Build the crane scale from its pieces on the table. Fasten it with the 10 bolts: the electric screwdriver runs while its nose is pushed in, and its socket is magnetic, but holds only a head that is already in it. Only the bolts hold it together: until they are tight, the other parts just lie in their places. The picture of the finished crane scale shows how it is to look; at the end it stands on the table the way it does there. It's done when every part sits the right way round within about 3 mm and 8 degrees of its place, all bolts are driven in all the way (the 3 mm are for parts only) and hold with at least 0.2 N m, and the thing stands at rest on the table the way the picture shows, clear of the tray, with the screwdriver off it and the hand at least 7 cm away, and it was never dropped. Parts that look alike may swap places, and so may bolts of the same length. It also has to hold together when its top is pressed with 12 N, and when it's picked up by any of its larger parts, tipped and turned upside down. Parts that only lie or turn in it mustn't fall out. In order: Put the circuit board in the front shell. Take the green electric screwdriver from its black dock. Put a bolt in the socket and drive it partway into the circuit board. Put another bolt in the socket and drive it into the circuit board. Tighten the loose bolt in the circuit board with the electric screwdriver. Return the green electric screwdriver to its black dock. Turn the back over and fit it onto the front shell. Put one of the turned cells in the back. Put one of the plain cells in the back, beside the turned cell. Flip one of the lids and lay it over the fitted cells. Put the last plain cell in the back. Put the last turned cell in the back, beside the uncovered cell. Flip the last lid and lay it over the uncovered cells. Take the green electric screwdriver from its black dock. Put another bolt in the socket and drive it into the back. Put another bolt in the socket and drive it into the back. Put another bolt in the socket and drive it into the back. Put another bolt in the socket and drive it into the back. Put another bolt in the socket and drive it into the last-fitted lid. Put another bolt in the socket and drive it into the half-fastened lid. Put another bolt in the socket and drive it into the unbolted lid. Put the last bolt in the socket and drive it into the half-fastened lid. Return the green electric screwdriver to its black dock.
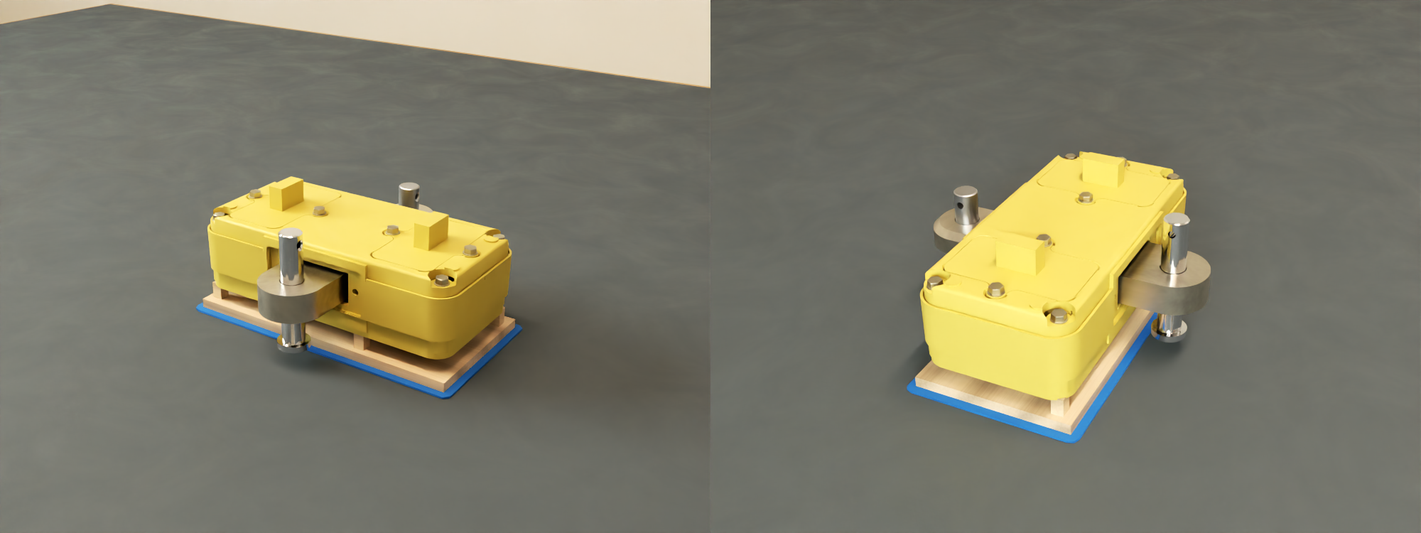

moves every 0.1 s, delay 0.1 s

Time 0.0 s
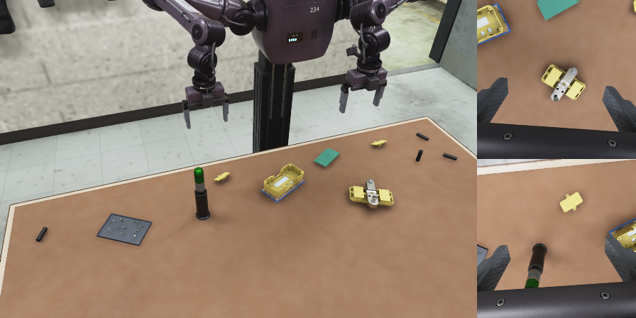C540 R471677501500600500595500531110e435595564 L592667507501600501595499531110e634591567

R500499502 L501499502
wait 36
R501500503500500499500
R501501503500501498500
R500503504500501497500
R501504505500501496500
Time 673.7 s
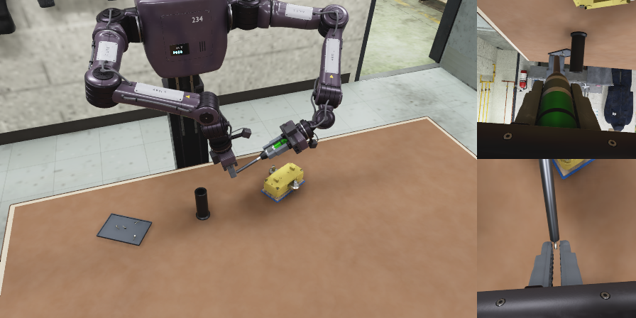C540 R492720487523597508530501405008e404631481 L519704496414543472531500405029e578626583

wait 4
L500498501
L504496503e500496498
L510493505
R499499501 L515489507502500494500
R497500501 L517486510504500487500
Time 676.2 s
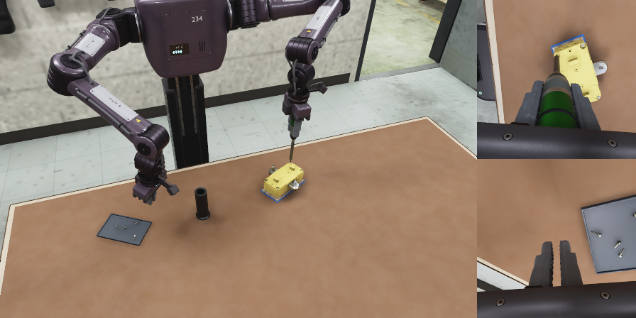C540 R423727462481596522451510413008e383621481 L543696513497600499531500405029e576606577

R457507479501513511500
R464509481500511510503
R477513489500507506503
R492514496500503502503
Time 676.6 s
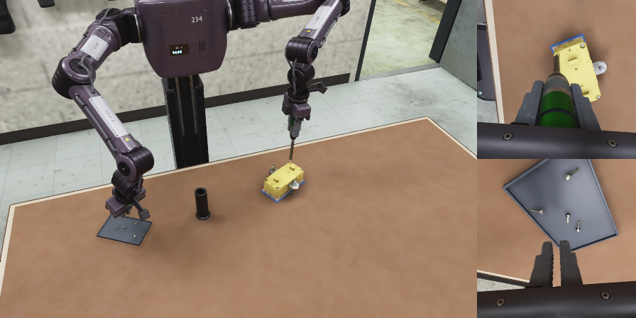C540 R404730452470591529433502426008e388624481 L543696513497600499530500405029e576606577

R498509500500500501503
R499502501499500500497
R500499501499500500500
hold
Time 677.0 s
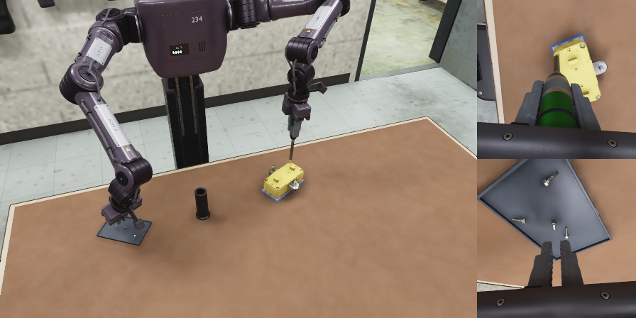C540 R402734450469591529431500427006e390628481 L543696513497600499530500405029e576606577

hold
hold
hold
hold
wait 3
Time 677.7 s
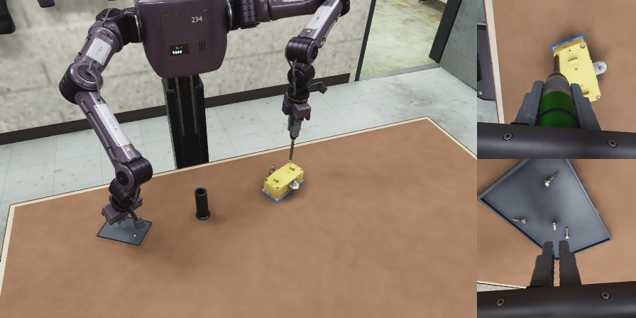C540 R402734450469590529431500427006e390628481 L543696513497600499531500405029e576606577

hold
hold
hold
hold
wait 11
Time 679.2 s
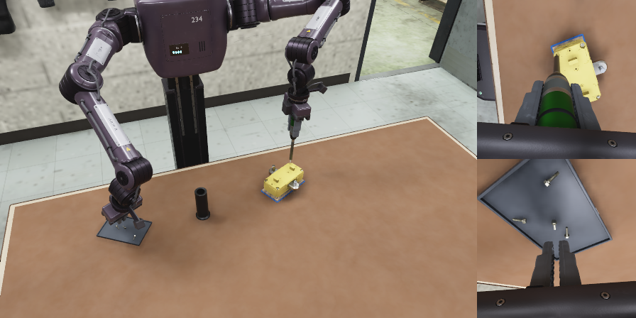C540 R402734450469590529431500427006e390628481 L543696513497600499531500405029e576606577

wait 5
L499500501
L499503501
L499504501
L499503501
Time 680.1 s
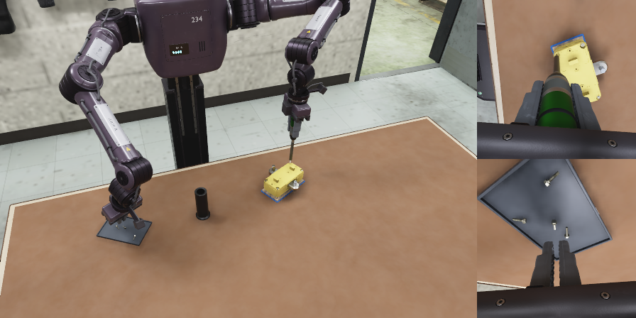C540 R402734450469590529431500427006e390628481 L543697513497600499531500405029e576606577

L499501502
hold
hold
hold
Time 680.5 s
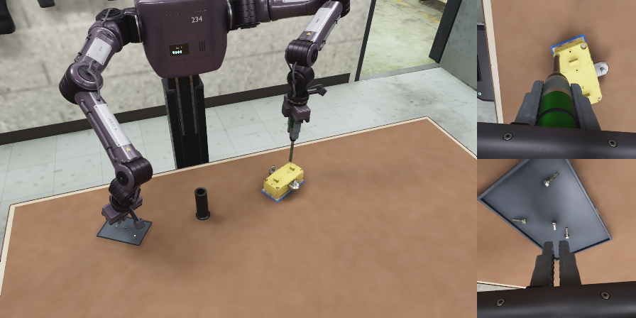C540 R402734450469590529431500427006e390628481 L543698513497600499530500405029e576607577

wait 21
L500500501
L500502501
L499503501
L499503501
L499503500
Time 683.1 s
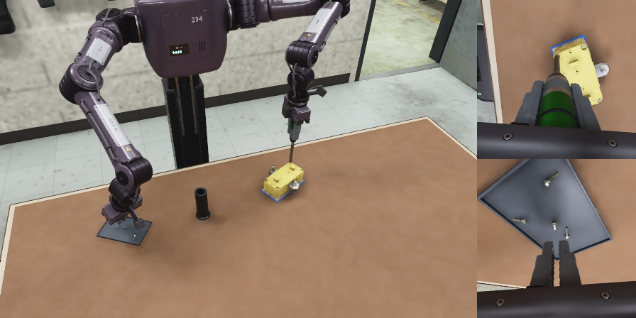C540 R402734450469590529431500427006e390628481 L543699513497600499531500405029e576607577

L499503501
L499503501
L499505501
L499506501
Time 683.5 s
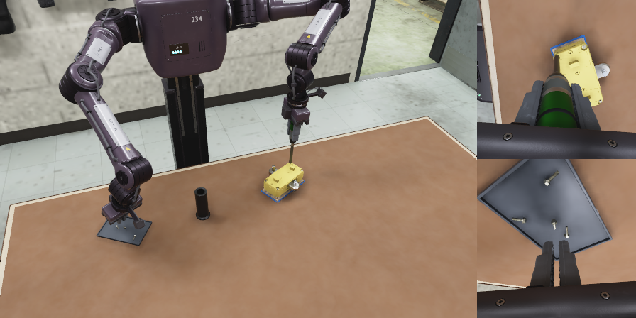C540 R402734451469591529431500427006e390628481 L543700513497600499531500405029e576607576

hold
hold
hold
hold
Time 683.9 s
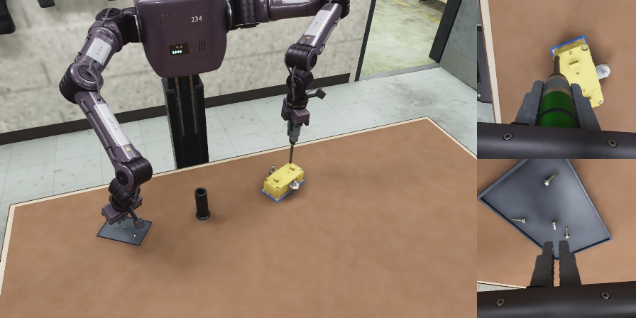C540 R402734451469591529431500427006e390628481 L543701513497600499530500405029e576607575

L499504502
hold
hold
L499504501
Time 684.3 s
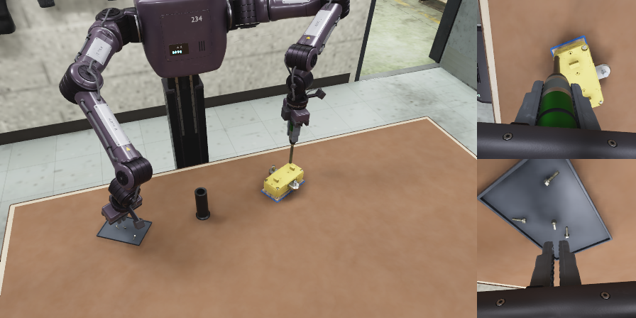C540 R402734451469591529431500427006e390628481 L543701513497600499531500405029e576608575

hold
hold
L500504502500500501500
hold
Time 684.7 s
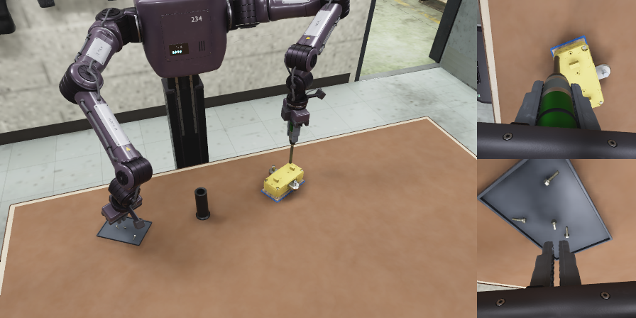C540 R402734451469591529431500427006e390628481 L543701513498600499530500405029e576608575

hold
hold
L499504502
hold
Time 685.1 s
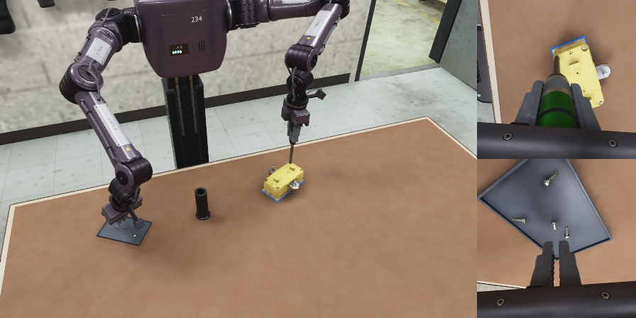C540 R402734451469591529431500427006e390628481 L543701513497600499530500405029e576608575

L499504502
L499505502
hold
hold
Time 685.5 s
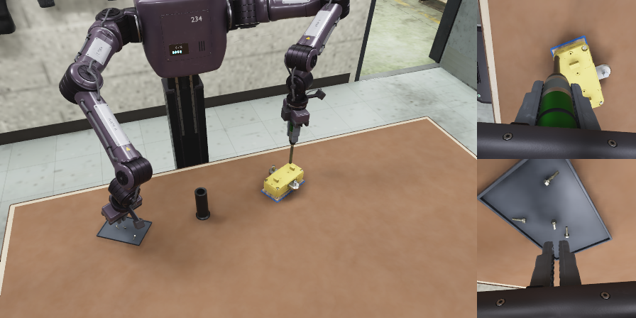C540 R402734451469591529431500427006e390628481 L543701513498600499530500405029e576608575

hold
hold
L499505502
hold
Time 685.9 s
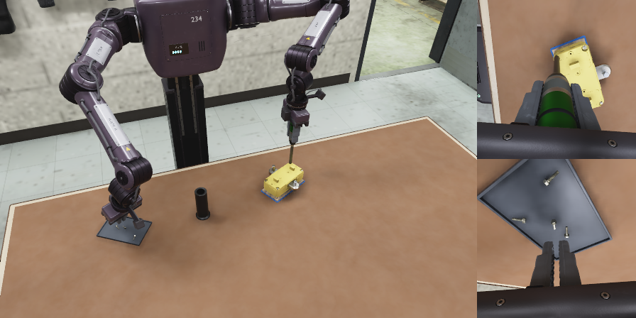C540 R402734451469591529431500427006e390628481 L543701513498600499530500405029e576608575

hold
hold
L499505502
hold
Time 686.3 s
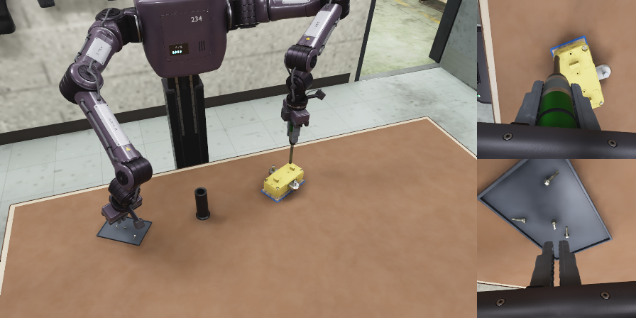C540 R402734451469591529431500427006e391628481 L543702513498600499530500405029e576608575

hold
L500505501
hold
L499506501
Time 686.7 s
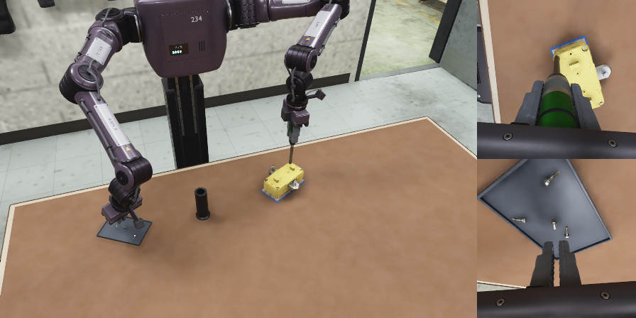C540 R402734451469591529431500427006e391628481 L543702513498600499530500405029e576608575

L499506502
hold
L500506502
hold
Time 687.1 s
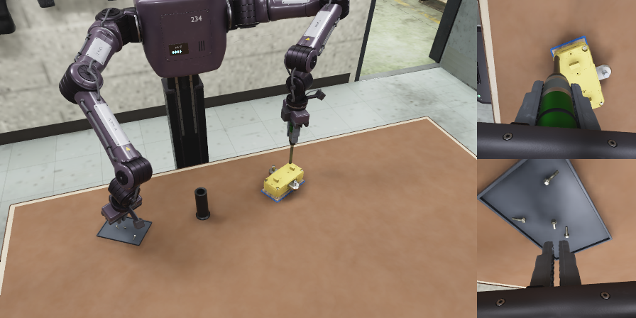C540 R402734451469591529431500427006e391628481 L543702513498600499530500405029e576608575

hold
L499506501
hold
hold
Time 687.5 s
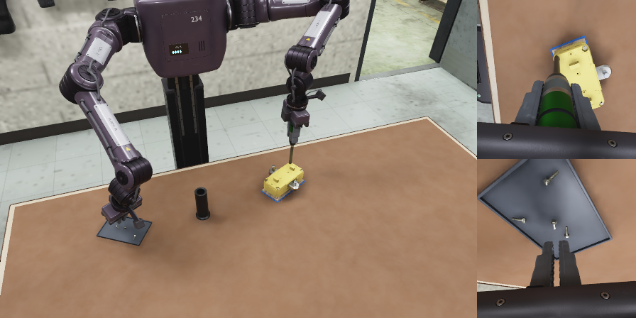C540 R402734451469591529431500427006e391628481 L543702513497600500530500405029e576608574

hold
hold
hold
L499506502
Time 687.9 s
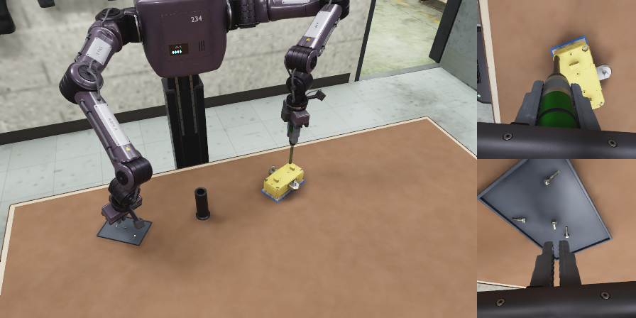C540 R402734451469591529431500427006e391628481 L543702513498600500531501405029e576608574

hold
hold
hold
hold
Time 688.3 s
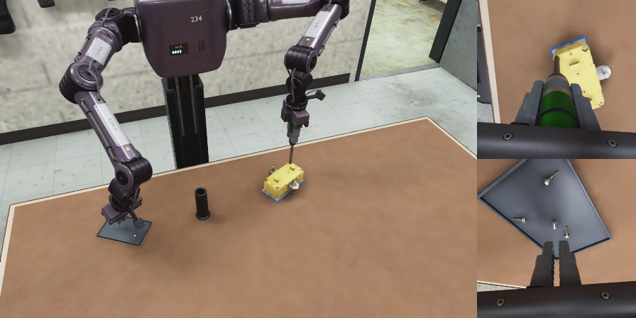C540 R402734451469591529431500427006e391628481 L542702513498600499531500405029e576608574

hold
hold
hold
hold
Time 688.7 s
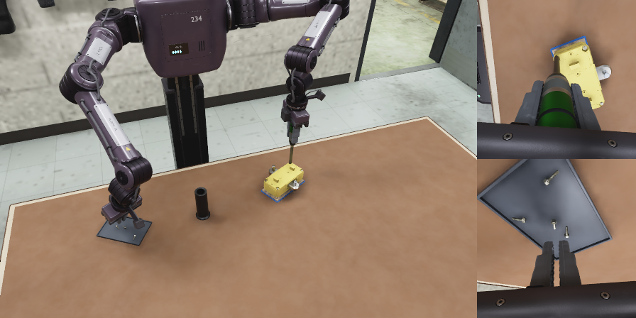C540 R402734451469591529431500427006e391628481 L543702513498600500530500405029e576608574

hold
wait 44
R500501501 L500504501
R500504501 L500501501
R500507501 L499496501
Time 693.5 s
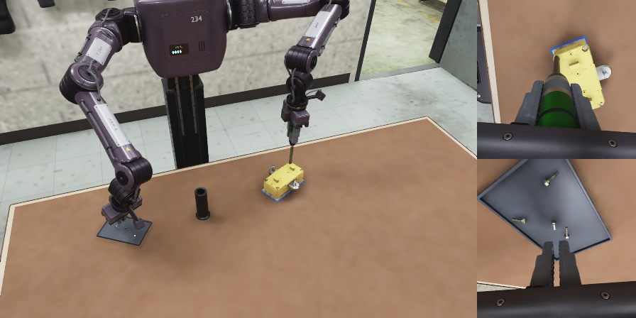C540 R402735451469591529431500427006e391628481 L543702513497600500530500405029e576608574

R500508501500501500500 L499493501
R500508502 L499489501
R499507502 L498482501
R499507502 L498481502
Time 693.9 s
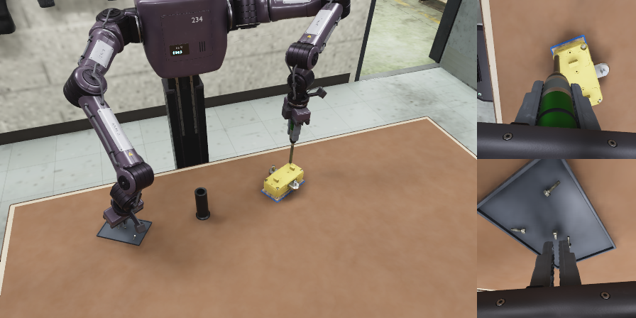C540 R403738450469590530431500428006e392631481 L543698512497600499530500405029e576607576

R500507502 L499484502
R502505503 L500490501
R503502504
R502497504499500499500
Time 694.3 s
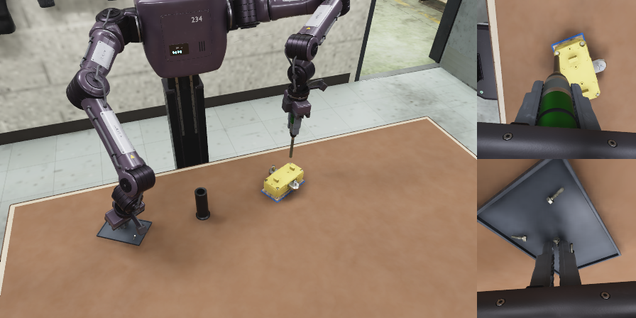C540 R403741451469590530431500428006e394633481 L543693513497600499530500405029e576606577

R500493504498500498500
R498492503495500495500
R497494502491500491500
R498495500488500487500
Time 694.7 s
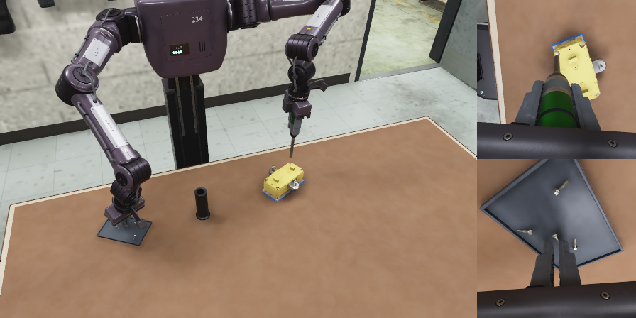C540 R404739452474594524431500428006e387629481 L543693513497600499530500405029e576606577

R499496500487500486500
R499496501489500488500 L499498501
R500496501492500491500
R500498500496500495500
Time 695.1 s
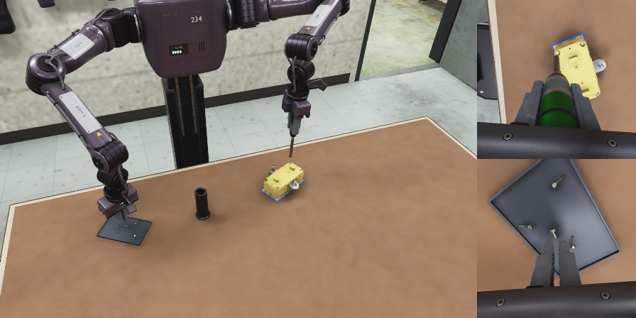C540 R403737452492599507431500428006e366624487 L542693513497600499530500405029e576606577

hold
hold
R500499502
hold
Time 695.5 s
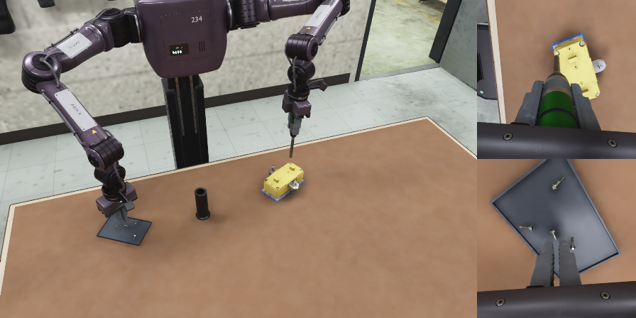C540 R403737451495600505431500428006e362624488 L543693513497600499530500405029e576606577

hold
hold
hold
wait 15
R499500501499499500500
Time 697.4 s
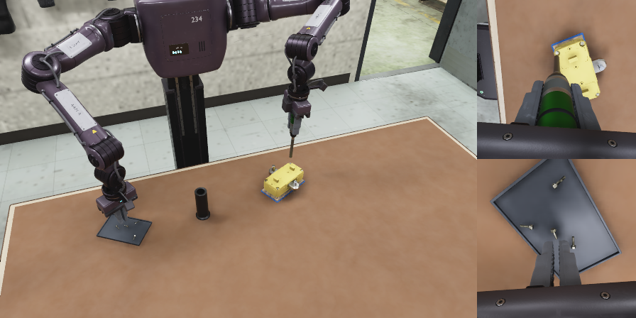C540 R403737452495600506431500428006e362624488 L543693513497600499530500405029e576606577

R499502501499496500500
R499504501500491500500
R500506500500487500500
R500508500500486500500
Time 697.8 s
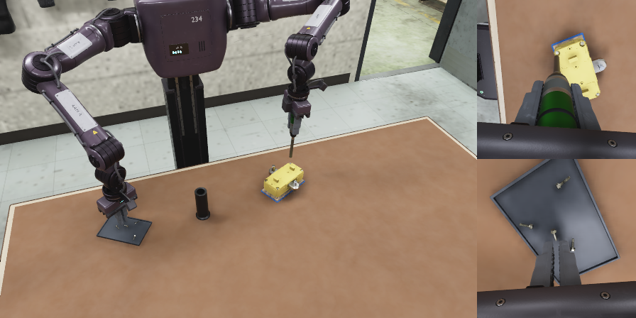C540 R403738452494600505438500421006e362624488 L542693513497600499530500405029e576606577

R500508501500489500500
R499507501500494500500
R500505501
R500503501499499499500
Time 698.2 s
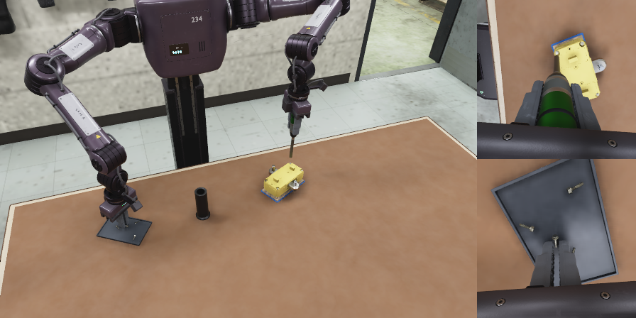C540 R403742451494600504449500414006e364625487 L543693513497600499530500405029e576606577

R500501501499499499494
R499501501500500500500
hold
hold
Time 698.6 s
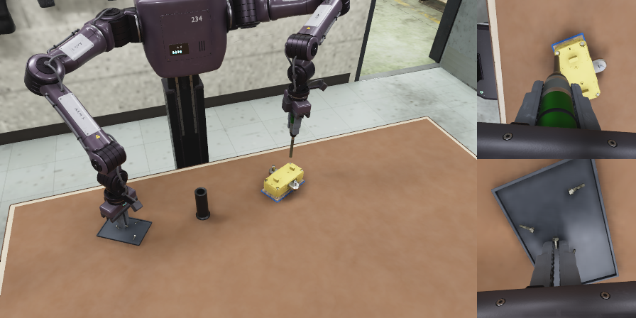C540 R403742451494600503450500413006e364625488 L543693513497600499530500405029e576606577

hold
R499501501
hold
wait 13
R499496501 L498499500499500502500
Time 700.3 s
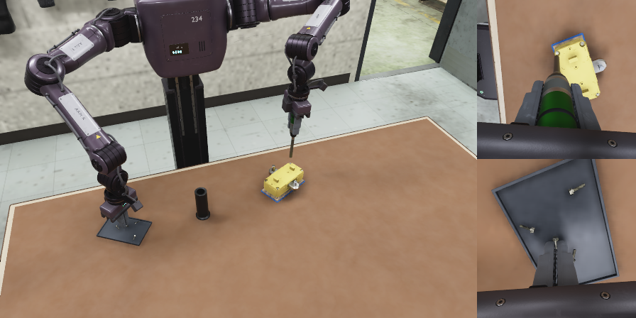C540 R403742452494600503450500413002e364625488 L543693513497600499530500405029e576606577

R500490501 L497499498498500505500
R503482502500499500500e499489500 L495498497497500510500
R507477505500498499500 L492498496495500515500e503506515
R517479511500495498500e500490500 L491498494494500517500
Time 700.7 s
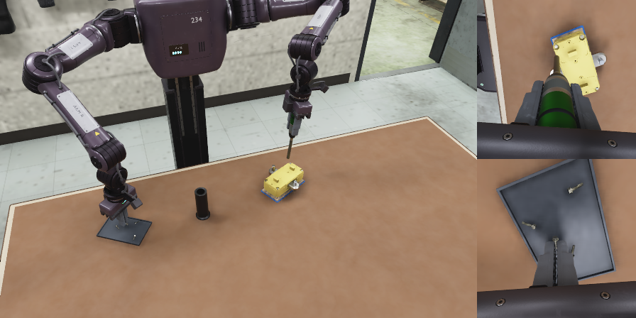C540 R404738452494600503451500413002e363623488 L541693511489599497530500405029e577609580

R530485517500491496500 L491497493494500517500e502505512
R537492522501489496500 L491500494495500517500
R542491521500488495500 L492498492494500517500
R542493525500487495500 L492501494495500517500
